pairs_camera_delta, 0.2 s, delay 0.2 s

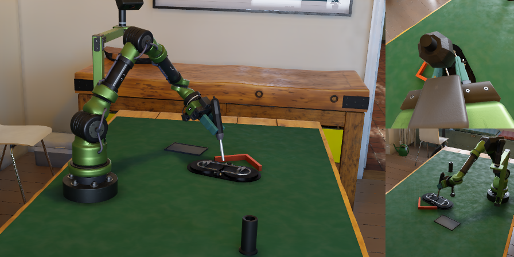R 85 2 1892, 60 74 -32, -64 19 -75, 28. Camera 1449, 3 -96 -29

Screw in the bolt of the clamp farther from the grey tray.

position x=-36 y=-9 z=+7 rotation rx=+8.4 ry=-2.3 rz=+8.7 grip=-28
